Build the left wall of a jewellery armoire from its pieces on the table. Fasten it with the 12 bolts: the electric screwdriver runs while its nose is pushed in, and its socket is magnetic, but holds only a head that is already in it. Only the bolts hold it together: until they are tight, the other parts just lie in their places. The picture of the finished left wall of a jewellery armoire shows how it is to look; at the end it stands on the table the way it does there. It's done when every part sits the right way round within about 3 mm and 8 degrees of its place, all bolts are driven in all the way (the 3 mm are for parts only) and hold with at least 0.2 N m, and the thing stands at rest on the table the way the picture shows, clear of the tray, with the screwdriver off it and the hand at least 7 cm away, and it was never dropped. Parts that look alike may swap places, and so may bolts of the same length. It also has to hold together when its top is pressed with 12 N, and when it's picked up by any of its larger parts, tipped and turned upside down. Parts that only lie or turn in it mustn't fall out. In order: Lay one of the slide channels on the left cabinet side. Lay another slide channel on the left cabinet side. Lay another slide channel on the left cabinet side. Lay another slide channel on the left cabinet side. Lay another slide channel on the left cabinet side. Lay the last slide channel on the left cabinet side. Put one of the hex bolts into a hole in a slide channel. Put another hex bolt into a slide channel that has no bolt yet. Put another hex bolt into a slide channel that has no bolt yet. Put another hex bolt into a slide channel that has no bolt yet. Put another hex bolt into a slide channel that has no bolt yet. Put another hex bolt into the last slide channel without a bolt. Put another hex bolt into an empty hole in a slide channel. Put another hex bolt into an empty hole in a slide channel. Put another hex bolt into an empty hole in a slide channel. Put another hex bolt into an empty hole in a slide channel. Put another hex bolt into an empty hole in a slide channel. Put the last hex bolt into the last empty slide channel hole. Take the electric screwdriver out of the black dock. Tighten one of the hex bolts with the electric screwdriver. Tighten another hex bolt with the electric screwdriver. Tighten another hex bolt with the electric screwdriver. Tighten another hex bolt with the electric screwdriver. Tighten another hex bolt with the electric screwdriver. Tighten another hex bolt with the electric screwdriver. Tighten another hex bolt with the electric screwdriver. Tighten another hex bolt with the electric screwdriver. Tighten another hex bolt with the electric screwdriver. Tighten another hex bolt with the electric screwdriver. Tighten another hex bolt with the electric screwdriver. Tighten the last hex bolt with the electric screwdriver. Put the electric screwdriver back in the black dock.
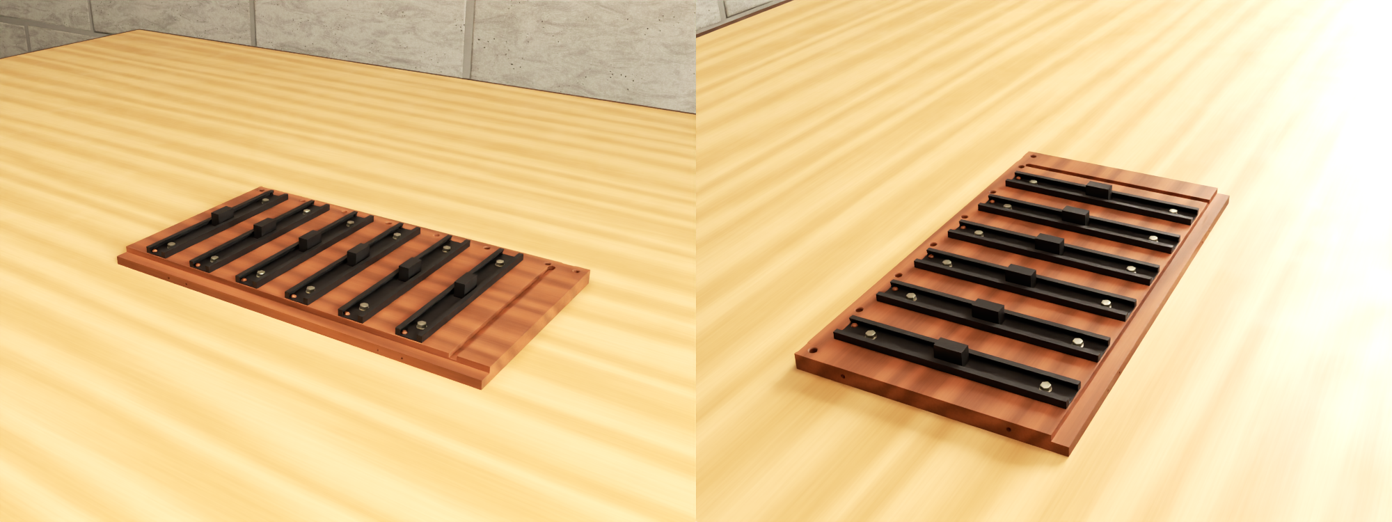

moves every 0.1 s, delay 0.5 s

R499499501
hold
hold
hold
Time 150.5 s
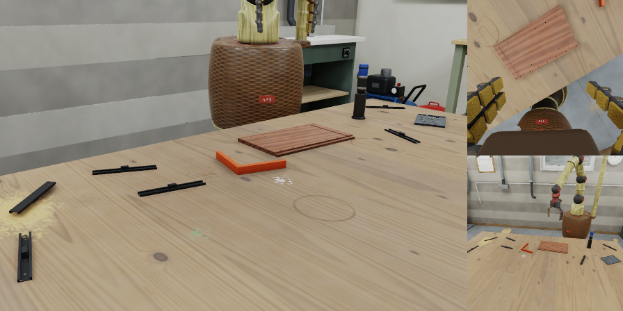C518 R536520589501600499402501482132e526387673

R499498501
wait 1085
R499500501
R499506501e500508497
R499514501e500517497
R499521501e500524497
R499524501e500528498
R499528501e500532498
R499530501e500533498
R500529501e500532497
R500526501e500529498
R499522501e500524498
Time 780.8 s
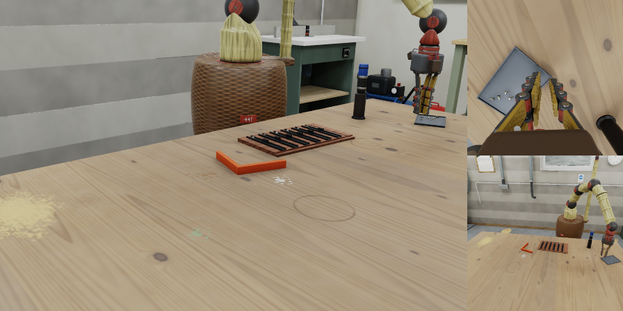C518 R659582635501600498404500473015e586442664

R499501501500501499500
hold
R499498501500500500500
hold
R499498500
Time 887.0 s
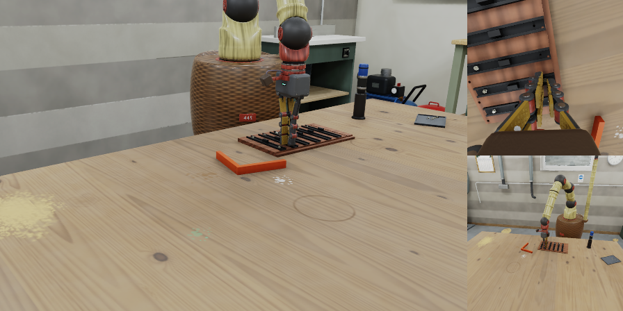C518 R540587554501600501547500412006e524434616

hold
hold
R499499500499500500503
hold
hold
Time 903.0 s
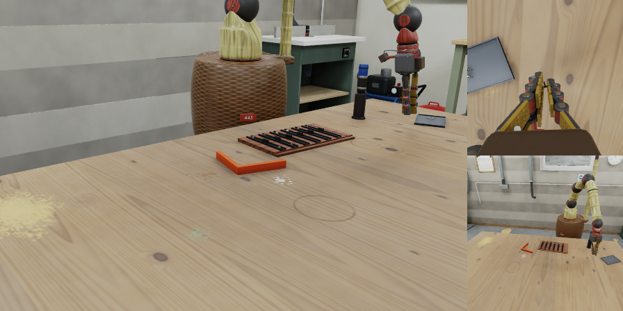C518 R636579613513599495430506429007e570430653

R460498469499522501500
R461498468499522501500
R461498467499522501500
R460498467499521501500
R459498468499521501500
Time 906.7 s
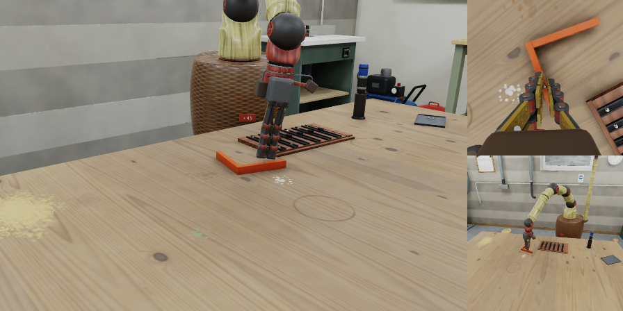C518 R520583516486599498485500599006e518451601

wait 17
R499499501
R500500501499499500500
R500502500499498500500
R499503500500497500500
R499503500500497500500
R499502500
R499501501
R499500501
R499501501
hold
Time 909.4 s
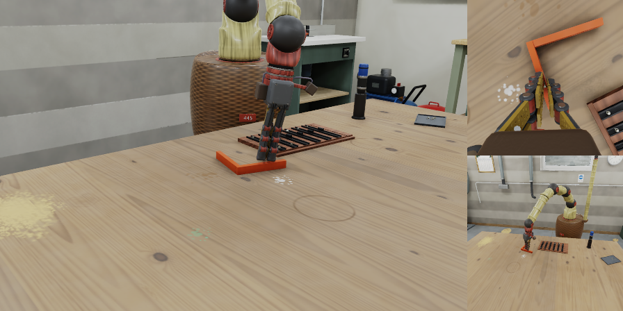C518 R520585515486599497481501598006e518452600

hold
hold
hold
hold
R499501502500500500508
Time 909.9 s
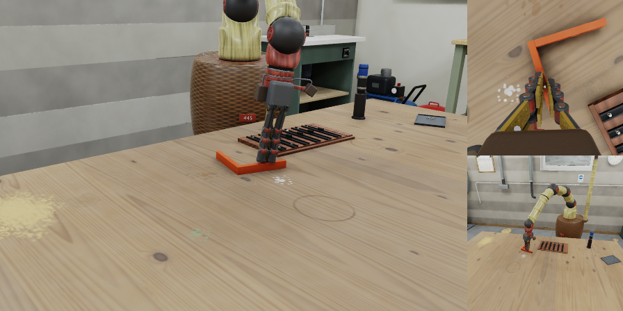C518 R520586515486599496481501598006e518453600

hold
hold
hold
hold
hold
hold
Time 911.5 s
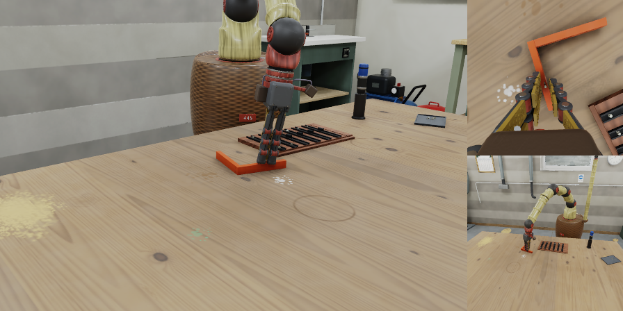C518 R520586515486599496481501598015e518453600

R500496500501464499500
R499498500501461499500
R499498500501460498500
R500498501501459498500
R500497501501459499500
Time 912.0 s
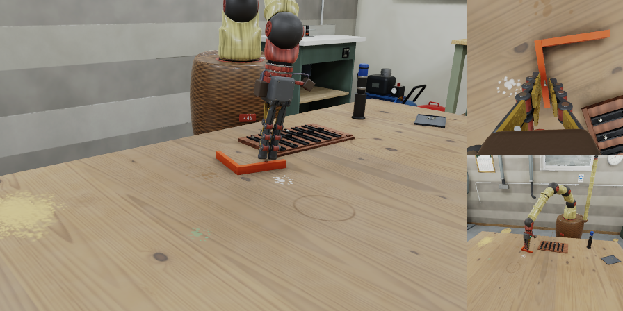C518 R520583515488599493455501589015e517449602

R500497501502459500500
R500497500502459500500
R500498500502460500500
R500498501501460500500
R500498502501459500500
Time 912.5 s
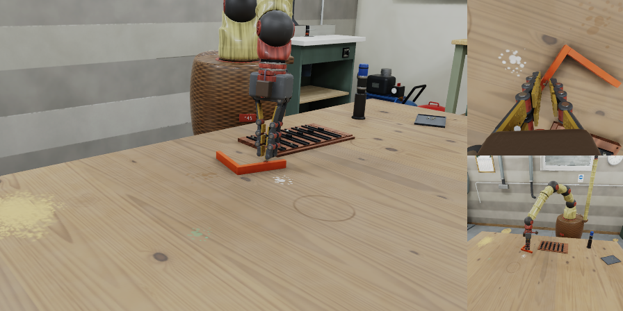C518 R520582514497599489407501536015e515447603

R500498502502459500500
R500498501502459501500
R500499500501459501500
R499498500501460501500
R499498501501460501500
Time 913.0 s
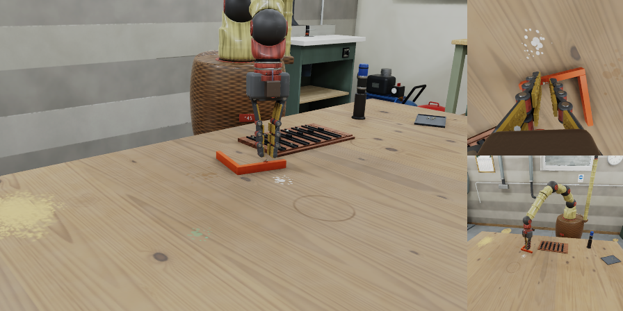C518 R521582514503600492407500462015e513448602

R499498501500459501500
R500498500500459502500e503505492
R500497500500460502500
R500497500500461502500
R500500503499466504500
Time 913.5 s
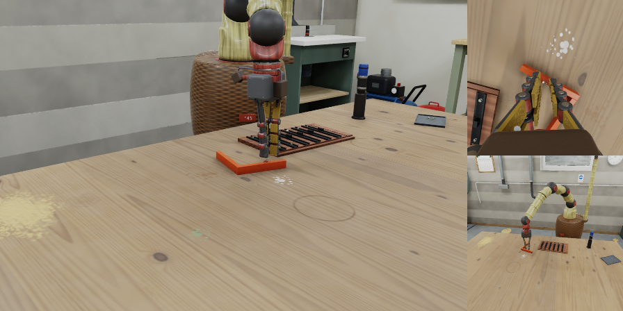C518 R521582513505600498458500409015e512450600

R501498501497475507500
R502496501496484511500
R502497502495493514500
R504498502493498516500
R503499503493500516500
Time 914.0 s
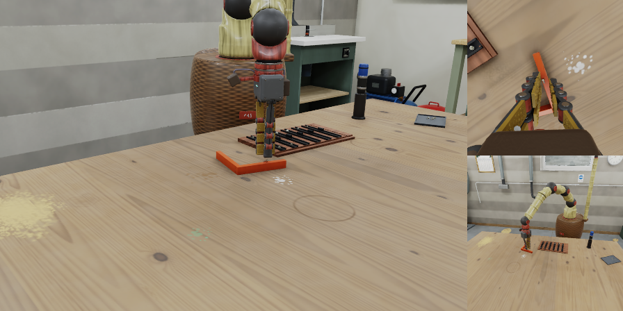C518 R522582513501600500528500404015e514450599

R503498502492501516500
R502498502492501517500
R502499502492501517500
R502500502492501516500
R502500502492500516500
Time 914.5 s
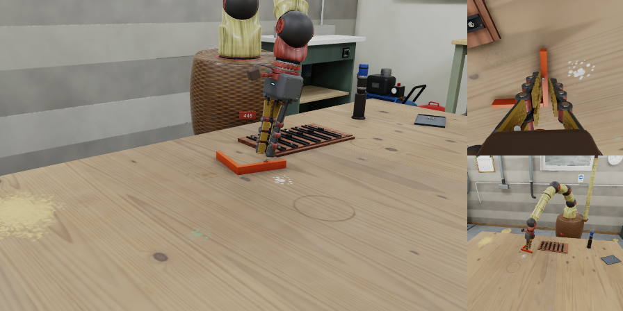C518 R524582514477597490543500410015e523448603

R502501503492500517500
R502501502492501517500
R502501502492501516500
R502501502492500516500
R501501503492500517500
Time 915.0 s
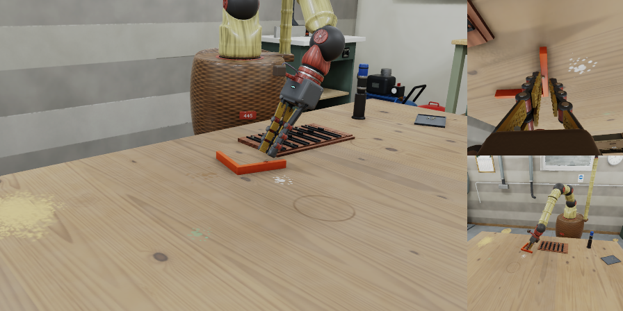C518 R525582515451584477543500409015e535452605

R502502503492501517500
R502502502492501516500
R501503502492500516496
R500503502492500516500
R500503502493500514500
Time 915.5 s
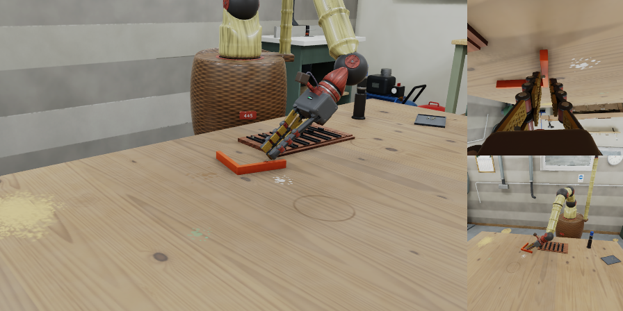C518 R526584516429562467542501409015e546464605

R500501502495500510506
R500500502497500506500
R500498502498500503500
hold
hold
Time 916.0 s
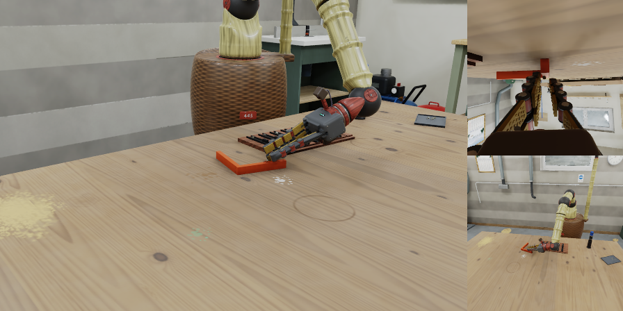C518 R527586516415535461542501409015e554481604

R498499501
hold
hold
hold
hold
hold
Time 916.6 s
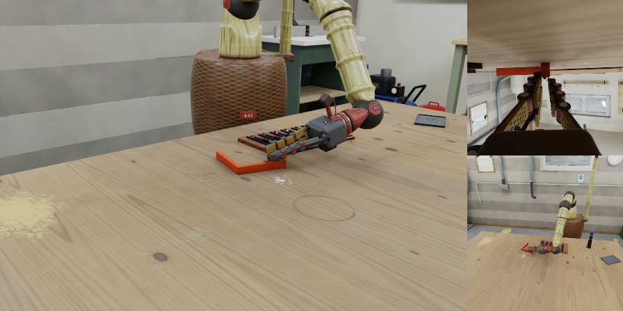C518 R527587517413529460542501409011e555485604

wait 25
R498498500
R496499500
R494499500500501500500
R494499500
R496499499500501499500
R497500500
R497500500
hold
hold
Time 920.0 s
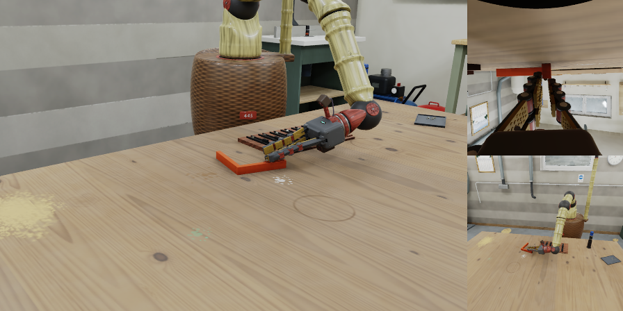C518 R525587516412529461541501409011e554486603

hold
hold
hold
hold
hold
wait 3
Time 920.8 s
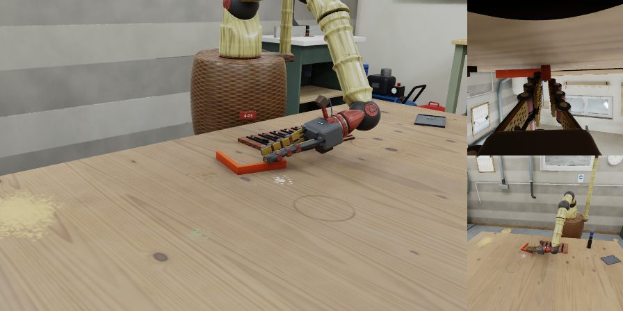C518 R525587516412529462540501408011e554486603

hold
hold
hold
hold
hold
hold
hold
R499498501500500500496
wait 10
R499497501
R499496501
R499491502
R498487503
R499482504
R499481505501501498500
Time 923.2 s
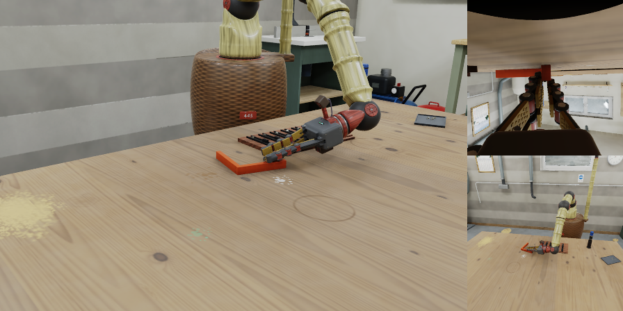C518 R525587516412529462540501408007e554486603

R502483509502501494500
R505488515504500489500
R509493521507500484500
R512497526509500481500
R514499527509501479500
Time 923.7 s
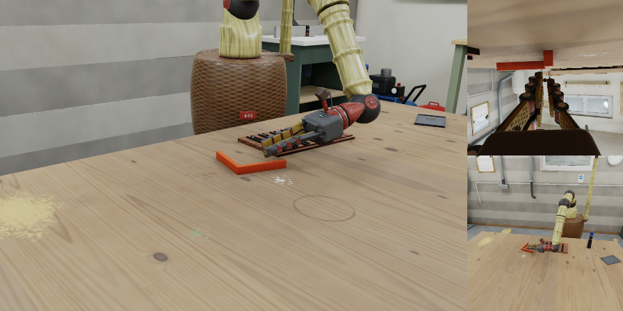C518 R525581517413531462540501408007e553479604

R514501528510501477500
R514501528510501477500
R515500529510500477500
R516500529511500477500
R516499529511501476500
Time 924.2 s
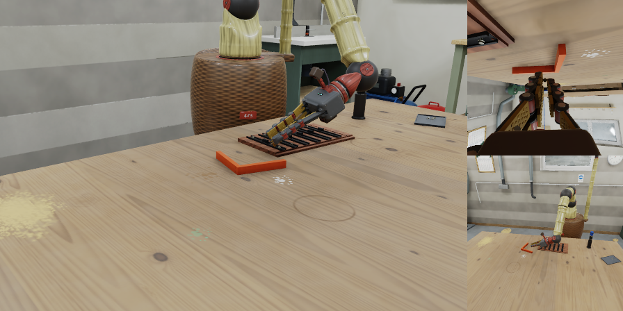C518 R530578528425558467541500409007e550457612

R515499529511501476500
R514499530510501477500
R514500529510500477500
R514500528510500478500
R513503523509500481500
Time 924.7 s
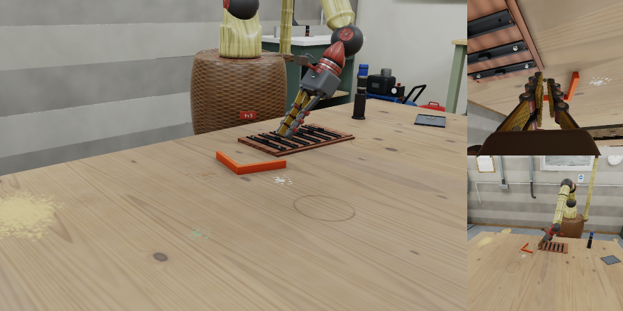C518 R539579544456587480540500409007e541438620

R510508518507500484500
R506511511505500489500
R502511506
R500508502501500498500
R500504502
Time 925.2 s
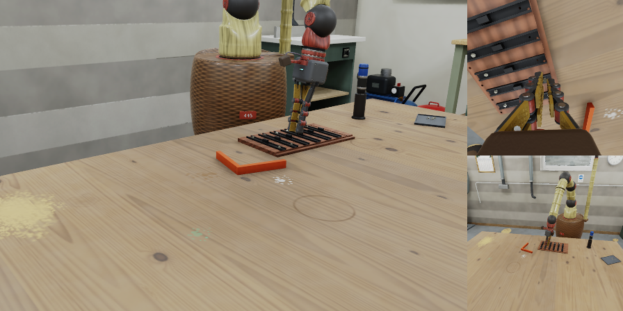C518 R547579558491600496540500408007e531428624

R499500501500500499500
R499499501
hold
R499499501
hold
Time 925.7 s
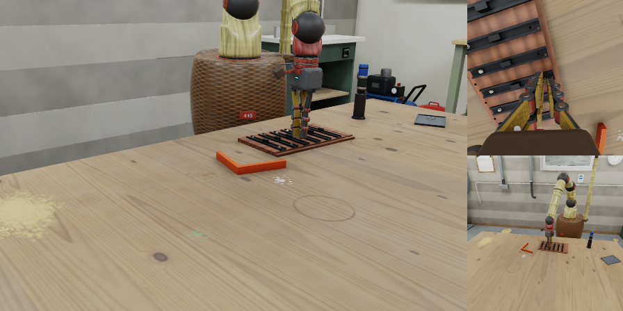C518 R549584561501600500540500408007e529430621

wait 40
R499499501
R499501500
R499502500
R499502500
R499502500
R499501501
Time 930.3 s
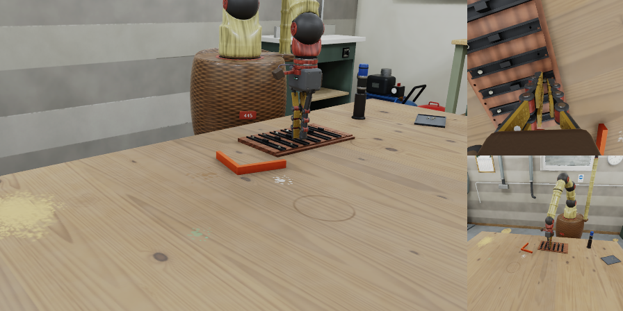C518 R549585561501600500540500408007e529430621

R499500501
hold
hold
R499498502
hold
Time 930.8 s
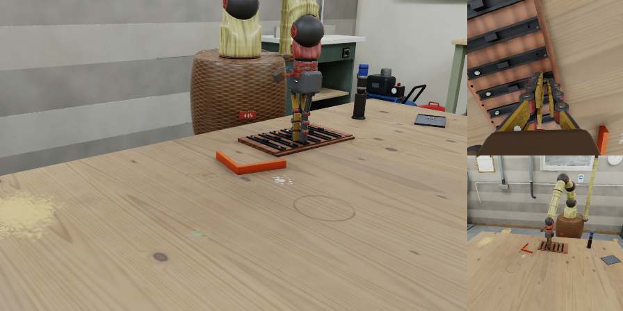C518 R549587561501600501540500408007e529432620

R500499501
hold
R500499499
R499498499
hold
R498498501
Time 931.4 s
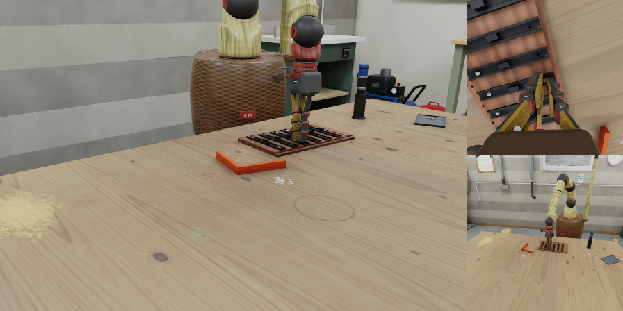C518 R549587561501600500540500408007e529432620

hold
R499499501
R499500501
R499500501
R499500501
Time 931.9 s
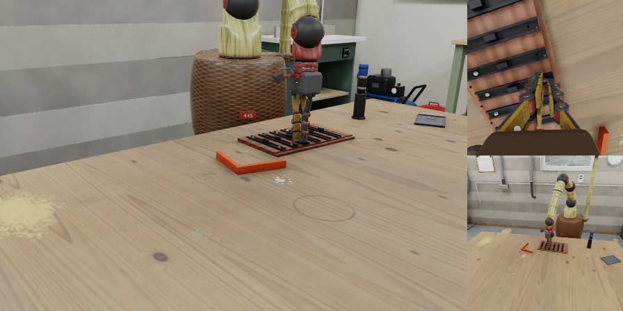C518 R549587560501600500540500408007e529432620

hold
hold
hold
hold
hold
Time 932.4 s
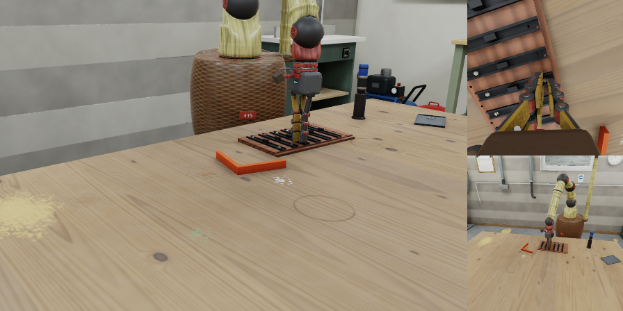C518 R549587560501600500540500408007e529432619

hold
hold
R500498502
R500497502
hold
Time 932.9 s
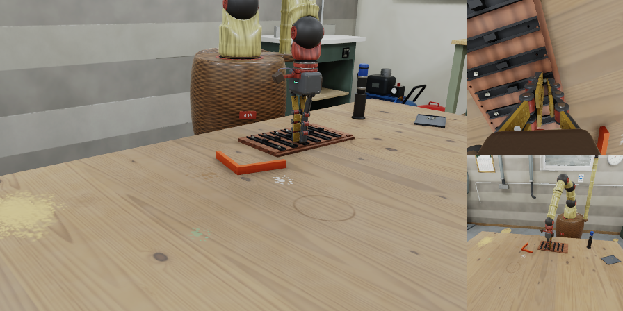C518 R549587560501600500540500408007e529432619

hold
R499499501
hold
R498499502
R499498501
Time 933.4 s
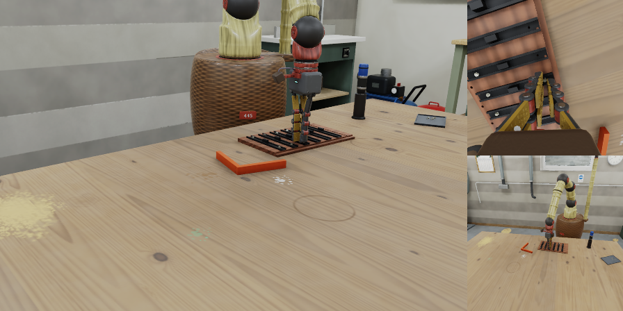C518 R549587561501600500540500408007e529432620

hold
R500499499
R499499499
R498499500
R497499501
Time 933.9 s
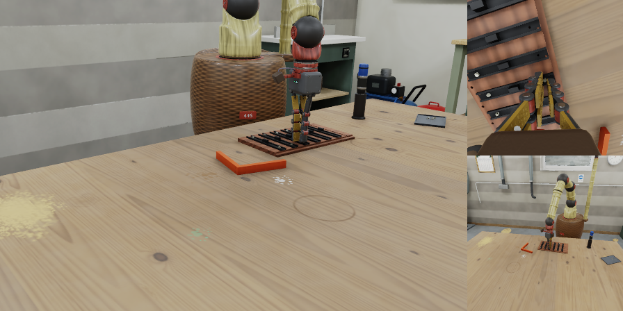C518 R549587561501600500540500408007e529432620

hold
R499499502
hold
hold
hold
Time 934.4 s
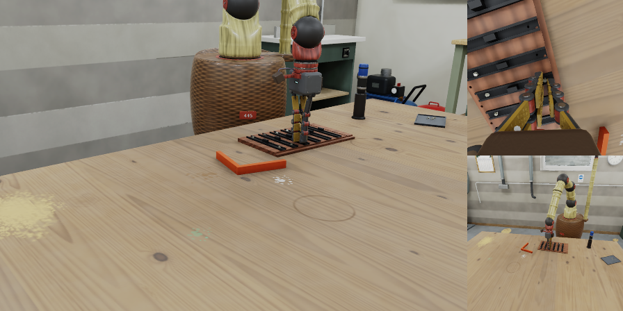C518 R549587560501600500540500408007e529432620

hold
R499499501
R499500501
hold
hold
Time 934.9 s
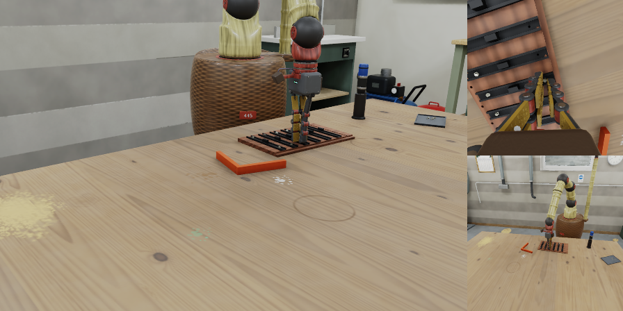C518 R549587561501600500540500408007e529432620

hold
hold
hold
hold
hold
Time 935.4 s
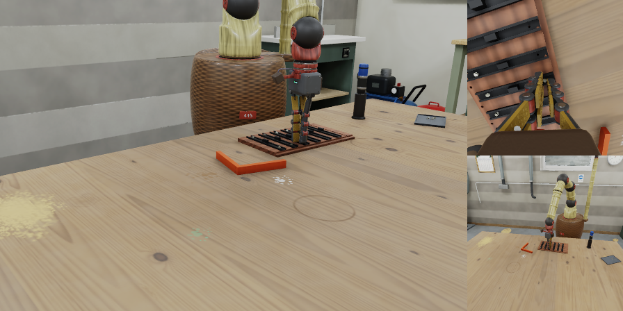C518 R549587561501600500540500408007e529432620

hold
hold
hold
hold
hold
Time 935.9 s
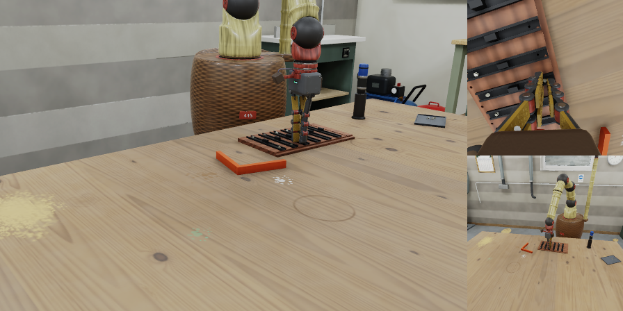C518 R549587561501600500540500408007e529432619

hold
hold
hold
hold
hold
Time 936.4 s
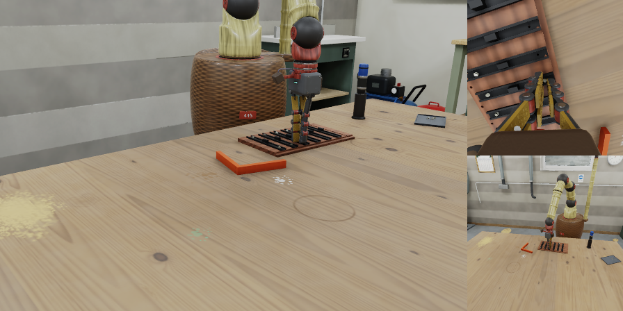C518 R549587561501600500540500408007e529432619

hold
hold
hold
hold
hold
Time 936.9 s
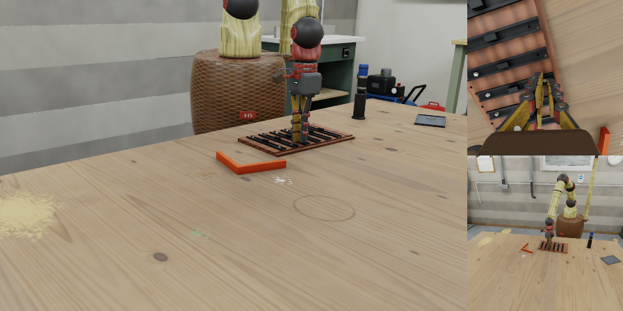C518 R549587561501600500540500408007e529432619

hold
hold
hold
hold
hold
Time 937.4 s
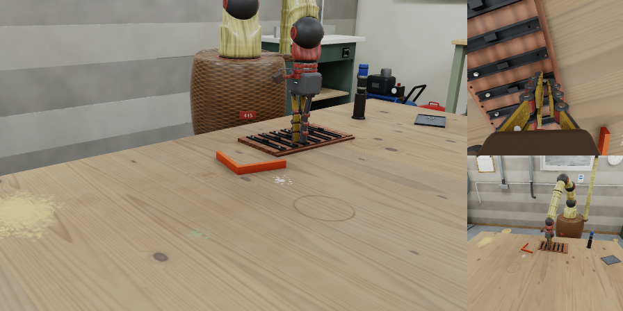C518 R549587561501600500540500408007e529432619

hold
hold
hold
hold
hold
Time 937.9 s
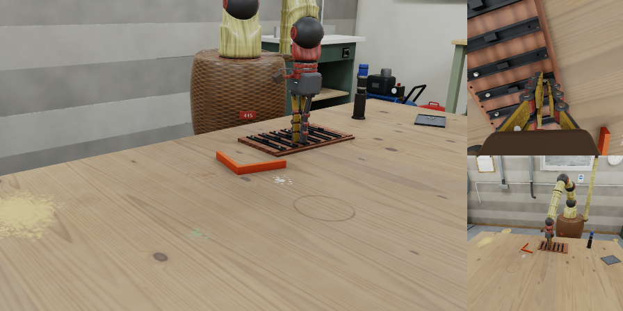C518 R549587561501600500540500408007e529432619

hold
hold
hold
hold
hold
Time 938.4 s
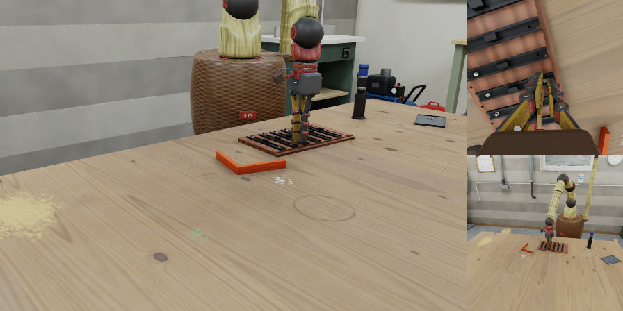C518 R549587561501600500540500408007e529432619

hold
hold
hold
hold
hold
